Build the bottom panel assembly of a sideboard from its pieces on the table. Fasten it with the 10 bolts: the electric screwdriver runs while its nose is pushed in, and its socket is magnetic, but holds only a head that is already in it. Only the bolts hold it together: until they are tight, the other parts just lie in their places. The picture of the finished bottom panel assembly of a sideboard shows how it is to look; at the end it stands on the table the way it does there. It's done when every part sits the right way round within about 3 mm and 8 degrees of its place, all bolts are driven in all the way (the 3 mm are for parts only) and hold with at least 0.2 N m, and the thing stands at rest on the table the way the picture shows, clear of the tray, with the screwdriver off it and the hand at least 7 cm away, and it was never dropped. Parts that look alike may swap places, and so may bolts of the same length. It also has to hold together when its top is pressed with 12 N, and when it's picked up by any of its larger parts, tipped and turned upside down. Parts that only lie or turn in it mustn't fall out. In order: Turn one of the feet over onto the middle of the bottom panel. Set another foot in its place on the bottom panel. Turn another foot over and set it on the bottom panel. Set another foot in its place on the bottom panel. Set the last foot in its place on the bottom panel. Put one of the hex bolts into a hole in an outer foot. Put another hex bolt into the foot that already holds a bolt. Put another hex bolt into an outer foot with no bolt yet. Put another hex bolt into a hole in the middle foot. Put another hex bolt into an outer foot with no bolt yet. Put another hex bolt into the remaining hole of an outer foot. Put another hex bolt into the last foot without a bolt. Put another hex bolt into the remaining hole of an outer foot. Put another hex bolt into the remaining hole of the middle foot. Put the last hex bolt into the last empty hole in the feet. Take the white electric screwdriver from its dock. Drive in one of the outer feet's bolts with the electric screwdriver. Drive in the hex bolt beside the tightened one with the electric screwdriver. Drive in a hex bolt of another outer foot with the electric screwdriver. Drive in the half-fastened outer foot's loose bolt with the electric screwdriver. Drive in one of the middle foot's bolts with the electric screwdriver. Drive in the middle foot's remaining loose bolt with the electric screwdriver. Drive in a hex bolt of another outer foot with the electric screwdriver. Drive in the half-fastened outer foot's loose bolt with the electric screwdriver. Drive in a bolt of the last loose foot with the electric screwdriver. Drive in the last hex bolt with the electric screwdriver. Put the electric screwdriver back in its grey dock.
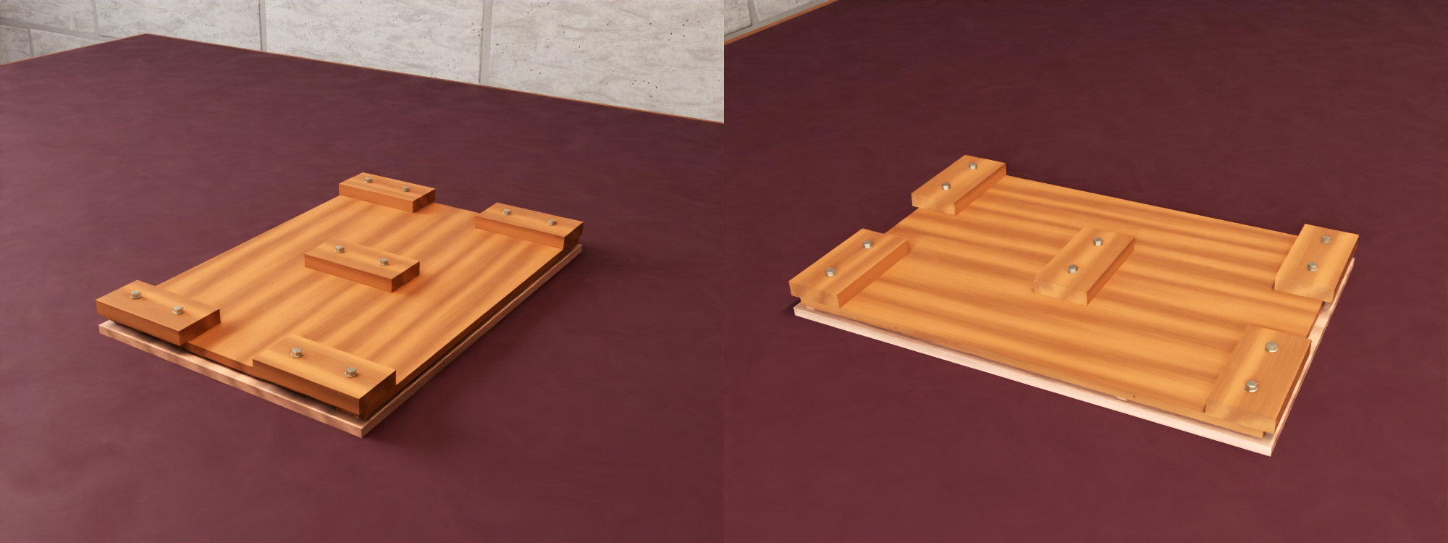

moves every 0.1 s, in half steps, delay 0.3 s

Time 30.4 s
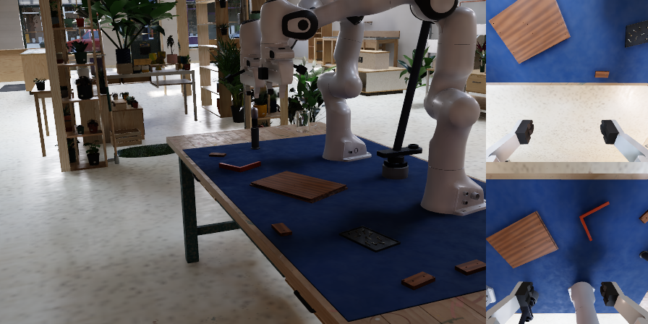C515 R510574764500600500468500595080e610490823 L528560665501600500532500405080e647492656

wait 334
R494504505500494500500
R488512511500488500496
R478522522501478498500
R470532535501468498492
R457542549499454497500
R450552560499444497495
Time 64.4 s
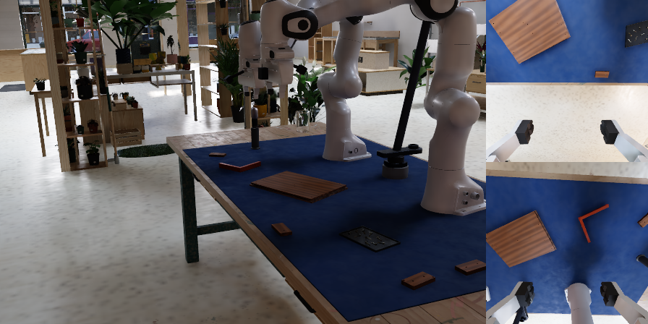C515 R508576766500600500462500592079e609490823 L528560665501600500532500405080e647492656

R443558568499440497500
R444558570499438497496
R447558573499436497500
R449558574499436497496
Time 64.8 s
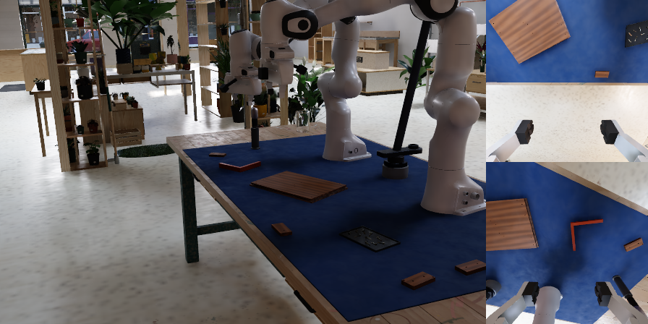C515 R499585776502600500432502573067e602491822 L529560665501600500532500405080e647492656

R452560577497436497500
R456562580497436497500
R459560582496438499500
R462560580494438498497
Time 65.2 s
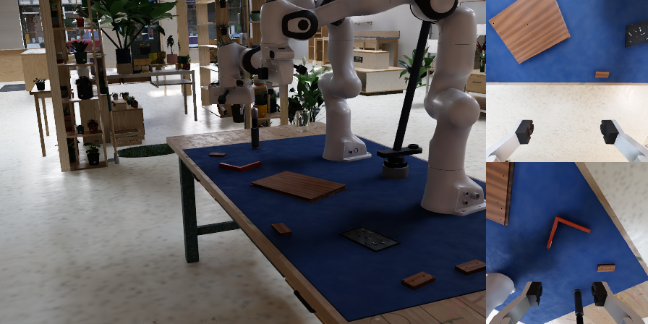C515 R488597792505600501406505533059e590492820 L528560665501600500532500405080e647492656

R466558581494438498500
R468558582494436498500
R472560581492436498500
R473562579492436498500
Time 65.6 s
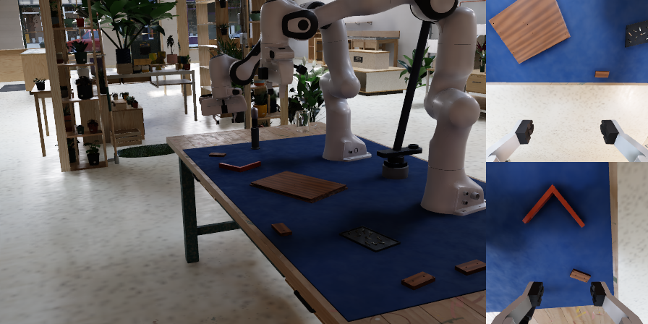C515 R480610809507600500401507486056e578496819 L528560665501600500532500405080e647492656

R480562577492438498500
R482560576492438499500
R485560575490438499500
R484558569490440499500
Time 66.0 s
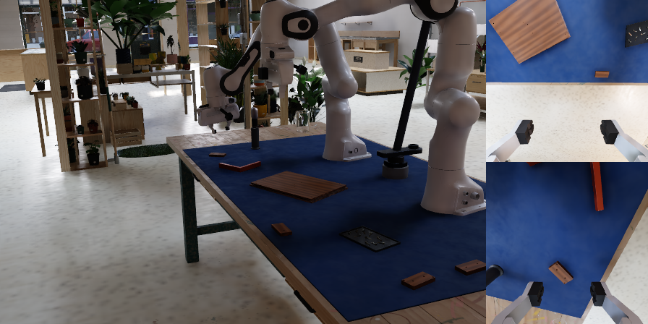C515 R474623826510599499419507441056e566502821 L528560665501600500532500405080e647492656

R486548558491450501500
R489538549493460502500
R491526535496472501500
R493518521498482499500
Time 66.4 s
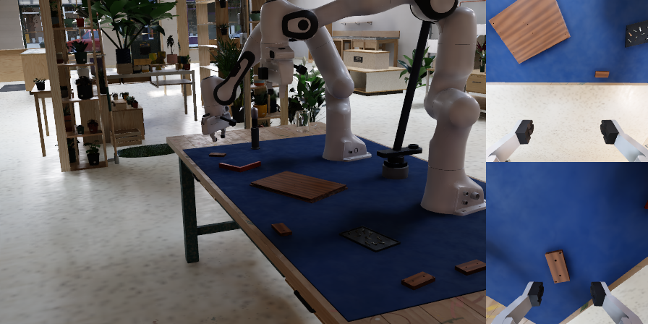C515 R470635841512599497453503412056e556509827 L528560665501600500532500405080e647492656

R495508509
R499502504500498500500
hold
hold
